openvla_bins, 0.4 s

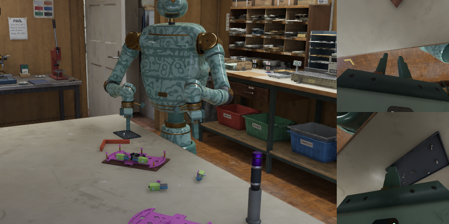R -222 89 2278, 0 97 23, 12 23 -97, 0. L 121 104 1844, 7 97 25, -13 -23 96, 28. Base. Camera 626, 1 -97 -23

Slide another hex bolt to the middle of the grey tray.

129 133 112 128 128 128 10 128 128 128 128 128 128 65 128 128 128
